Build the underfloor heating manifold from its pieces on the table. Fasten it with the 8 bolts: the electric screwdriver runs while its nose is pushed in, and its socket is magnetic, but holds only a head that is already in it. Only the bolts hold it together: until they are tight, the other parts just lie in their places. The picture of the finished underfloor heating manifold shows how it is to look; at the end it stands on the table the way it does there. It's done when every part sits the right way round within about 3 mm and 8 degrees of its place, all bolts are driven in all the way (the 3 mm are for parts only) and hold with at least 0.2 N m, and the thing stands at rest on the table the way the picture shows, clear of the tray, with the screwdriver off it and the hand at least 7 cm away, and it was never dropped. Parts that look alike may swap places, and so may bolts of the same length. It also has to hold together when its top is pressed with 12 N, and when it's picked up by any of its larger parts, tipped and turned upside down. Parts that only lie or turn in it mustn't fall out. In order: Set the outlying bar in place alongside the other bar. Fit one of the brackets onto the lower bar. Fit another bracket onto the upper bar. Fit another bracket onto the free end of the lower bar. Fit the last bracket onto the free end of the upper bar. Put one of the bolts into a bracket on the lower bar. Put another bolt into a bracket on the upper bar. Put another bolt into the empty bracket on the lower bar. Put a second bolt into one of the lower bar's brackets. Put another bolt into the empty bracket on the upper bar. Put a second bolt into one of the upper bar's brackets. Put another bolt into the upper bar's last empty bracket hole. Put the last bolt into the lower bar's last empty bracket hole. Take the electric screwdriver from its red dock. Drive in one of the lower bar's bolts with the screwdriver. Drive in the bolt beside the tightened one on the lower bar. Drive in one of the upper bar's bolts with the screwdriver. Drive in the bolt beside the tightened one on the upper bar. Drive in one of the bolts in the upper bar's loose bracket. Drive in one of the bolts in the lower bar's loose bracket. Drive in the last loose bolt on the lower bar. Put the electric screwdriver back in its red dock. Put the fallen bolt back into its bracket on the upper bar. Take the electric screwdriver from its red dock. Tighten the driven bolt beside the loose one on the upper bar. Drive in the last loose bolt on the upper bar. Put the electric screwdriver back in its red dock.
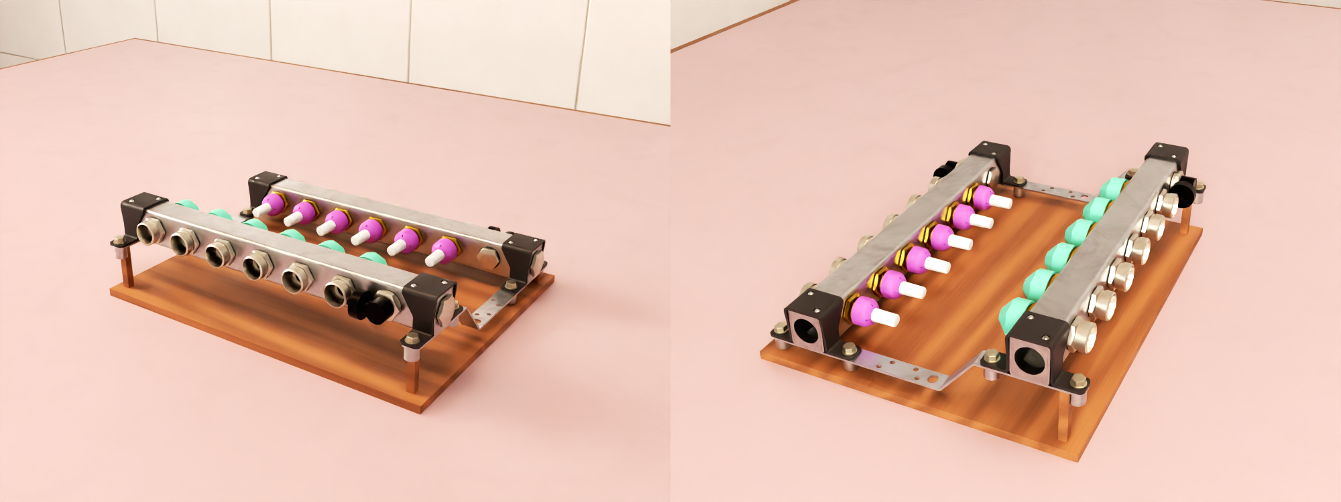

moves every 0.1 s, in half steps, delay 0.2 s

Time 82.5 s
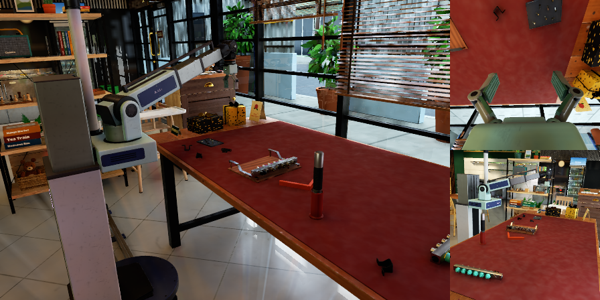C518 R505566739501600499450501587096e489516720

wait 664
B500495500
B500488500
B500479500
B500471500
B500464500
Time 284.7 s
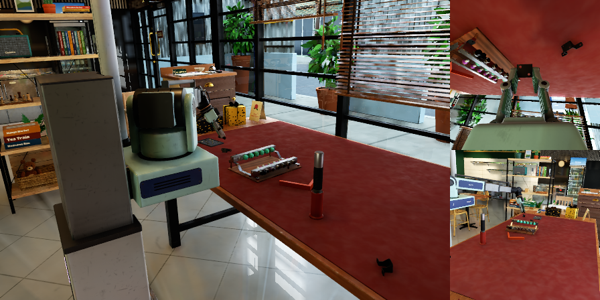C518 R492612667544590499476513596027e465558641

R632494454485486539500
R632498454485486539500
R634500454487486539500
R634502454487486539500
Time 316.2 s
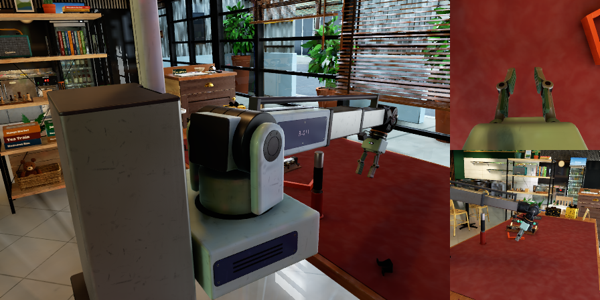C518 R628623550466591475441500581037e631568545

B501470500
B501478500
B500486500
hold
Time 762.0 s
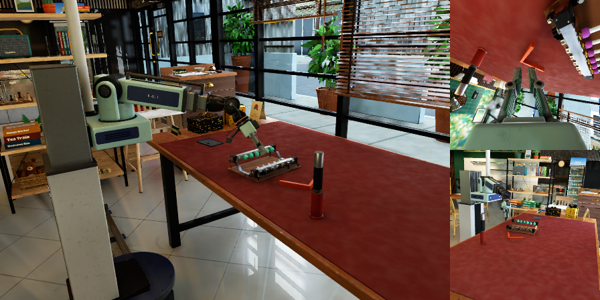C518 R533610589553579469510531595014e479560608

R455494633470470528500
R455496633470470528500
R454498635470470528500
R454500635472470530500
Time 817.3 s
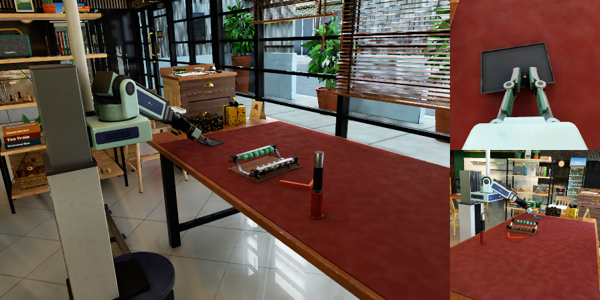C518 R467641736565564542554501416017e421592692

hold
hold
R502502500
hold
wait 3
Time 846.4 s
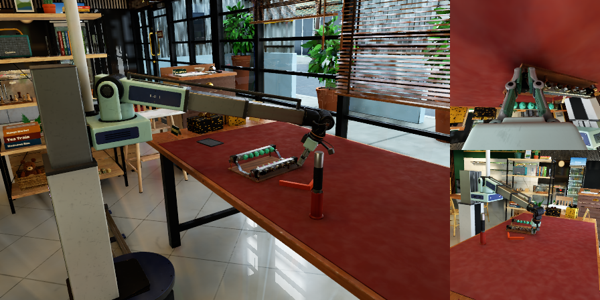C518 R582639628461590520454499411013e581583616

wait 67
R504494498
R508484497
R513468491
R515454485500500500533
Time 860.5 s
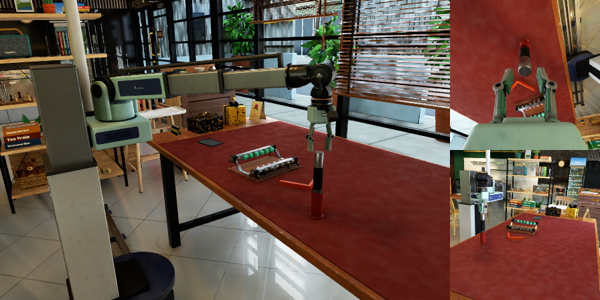C518 R572584513500600500401500488046e550529525

R500570500
R500566500
R500558500
R500546500
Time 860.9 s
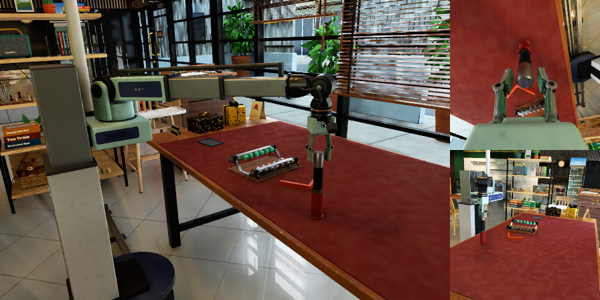C518 R572595513500600500401500488046e550540525

R500532500
R500522500
R500512500
R500506500
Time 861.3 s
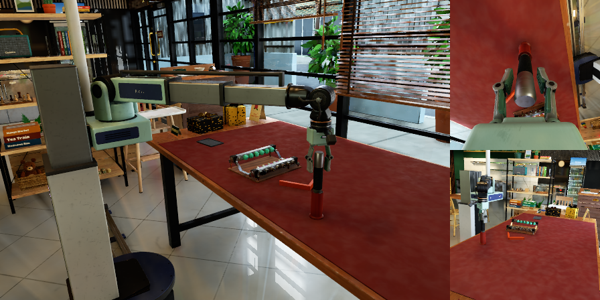C518 R572602513500600500401500488046e550545525

hold
R500502500500500498460
R500500500500500498460
R500500500500500500460
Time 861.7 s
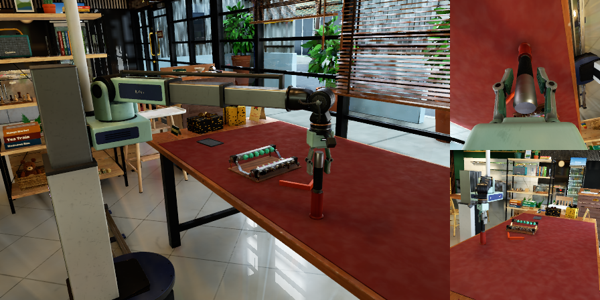C518 R572603513500600500401500488046e550546525

R500500500500500500464
hold
hold
hold
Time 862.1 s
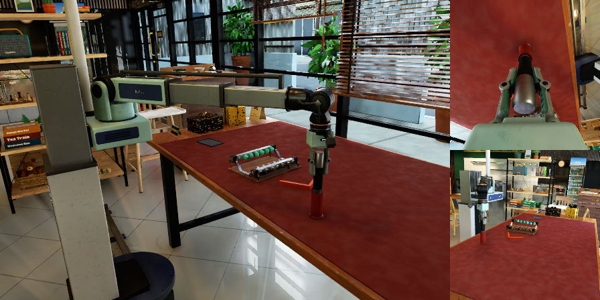C518 R572603513501600500401501488030e550546525

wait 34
R500492500
R500480500
R500458500
R500438500
R500418500
R500400500
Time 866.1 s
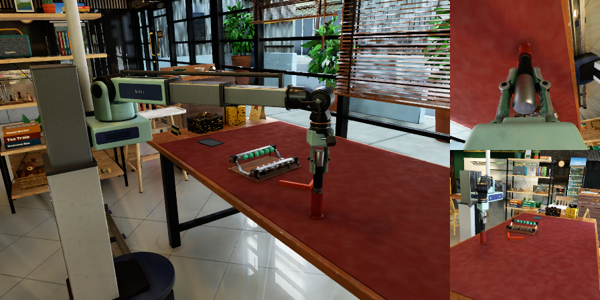C518 R572600513501600500401501488030e550542525

R500392502
R500398506
R500412526
R502430550
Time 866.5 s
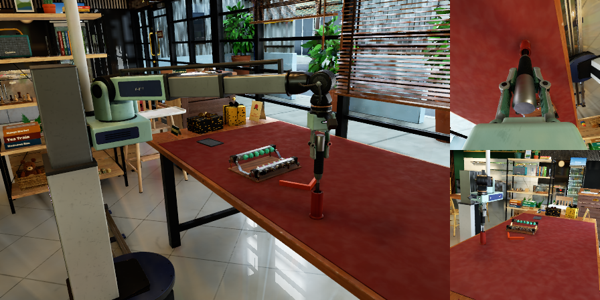C518 R572585513501600500401501488030e550528525

R504446584
R506462611
R509476629
R510486639
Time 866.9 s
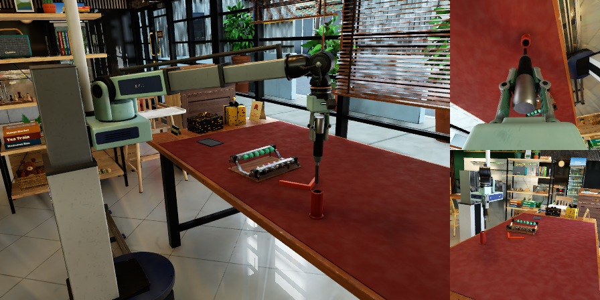C518 R572575520501600500401501488030e550521531

R510494643
R508498645
R508502645
R508506645
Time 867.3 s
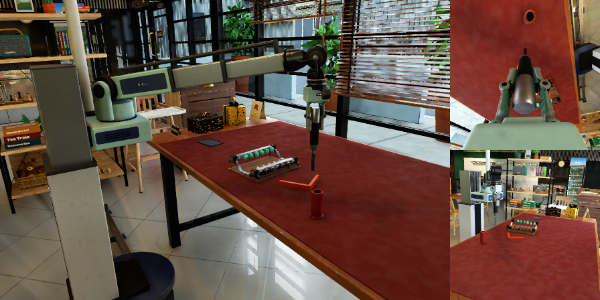C518 R574572541501600500401501488030e551518550

R510508645
R510508645
R510506645
R508506645
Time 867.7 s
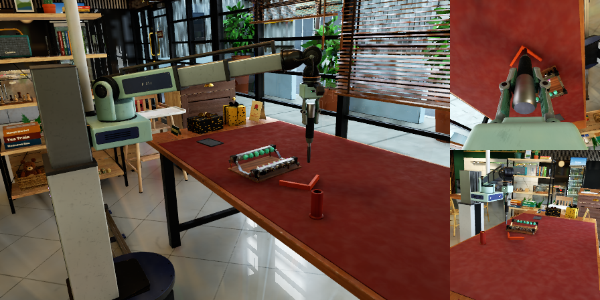C518 R575573564501600499401501488030e551519570

R508508643
R508510643
R508512643
R508516643
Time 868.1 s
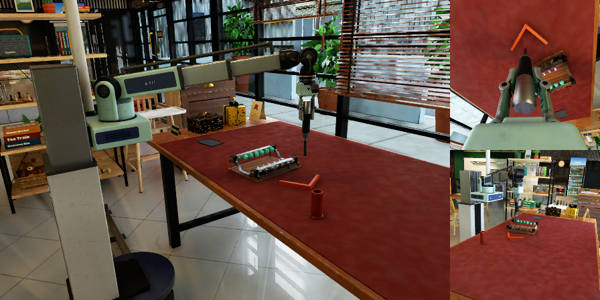C518 R577574587501600500401501488030e552521590

R508522641
R507530633
R506536619
R505540599
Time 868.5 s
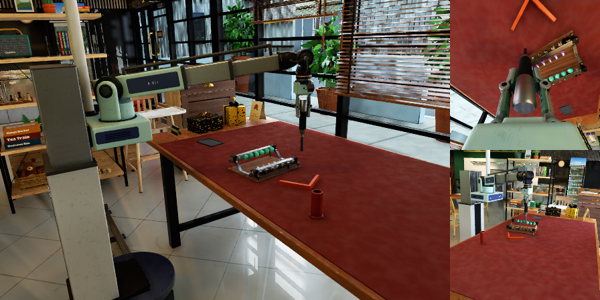C518 R578577609501600500401501488030e553523610

R505542573
R503542546
R502532526
hold
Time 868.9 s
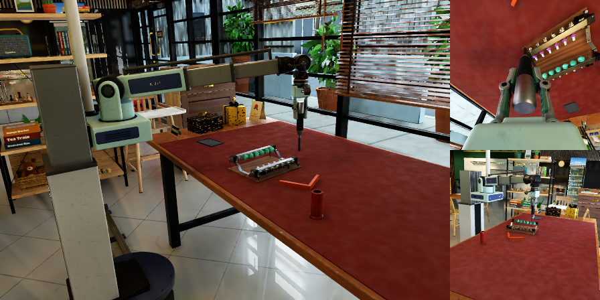C518 R579584627501600500401501488030e554530626

hold
hold
hold
hold
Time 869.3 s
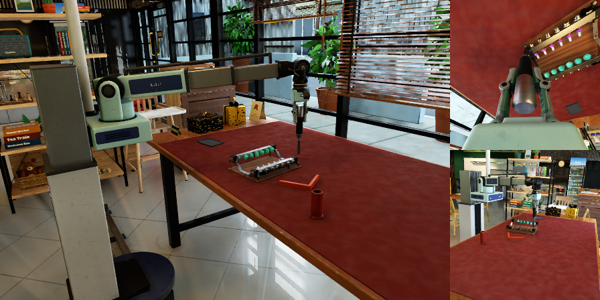C518 R580588630501600500401501488030e554532627

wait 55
R500502500
R498512500
R498524500
R498532500
R500534500
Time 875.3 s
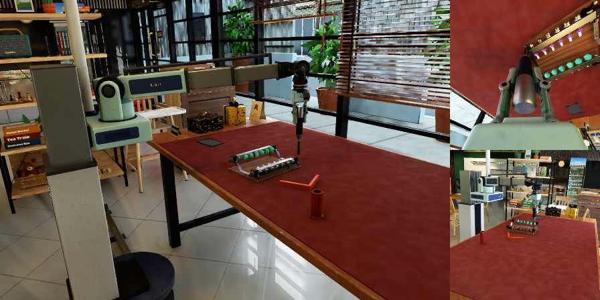C518 R580589629501600500401501488030e554533627

R500530500
R500526500
R498520500
R498516500
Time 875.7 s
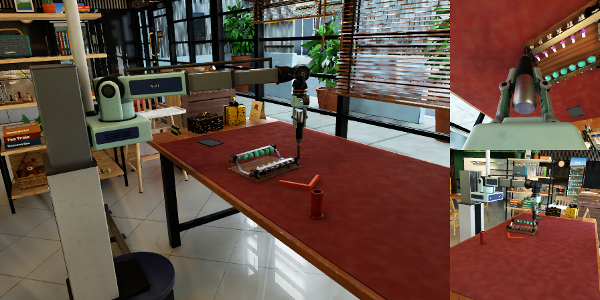C518 R580594629501600500401501488030e554538627

R500510500
R500506500
hold
R500500500
